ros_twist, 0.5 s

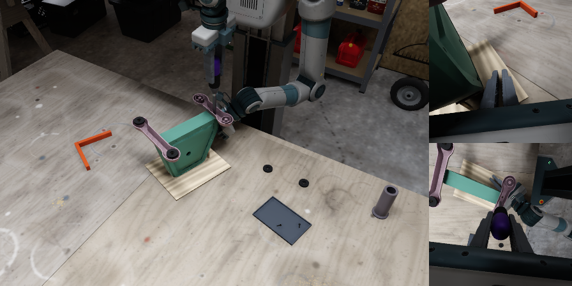R 472 124 341, -9 -4 -100, -99 8 8, 33. L 485 28 22, 62 -54 -58, -66 -75 0, 8. Base. Camera 1257 616 976, -61 -38 -70, -53 85 0

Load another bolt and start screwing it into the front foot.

right_twist: {linear: {x: 0.001, y: 0.000, z: -0.001}, angular: {x: 0.00, y: 0.00, z: 0.00}}
right_gripper: {position: 0.023}
left_twist: {linear: {x: -0.010, y: 0.011, z: 0.034}, angular: {x: 0.00, y: 0.00, z: 0.00}}
left_gripper: {position: 0.009}
cmd_vel: {linear: {x: 0.000, y: 0.000}, angular: {z: 0.000}}
